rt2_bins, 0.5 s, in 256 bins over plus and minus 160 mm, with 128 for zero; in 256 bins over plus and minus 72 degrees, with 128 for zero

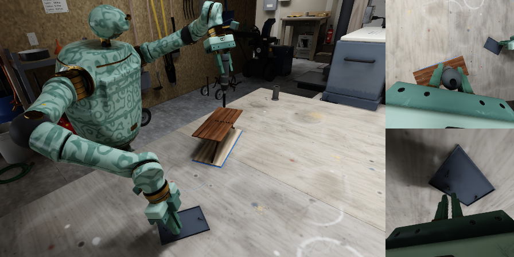R 568 -460 38, 30 0 -95, 0 100 0, 9. L 618 8 371, 31 -26 -92, -63 -77 1, 31. Base. Camera 782 -847 601, -30 82 -48, 95 31 -6

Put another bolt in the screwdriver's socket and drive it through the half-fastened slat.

0 128 129 114 128 122 130 233 128 128 128 128 128 128 255 128 128 128
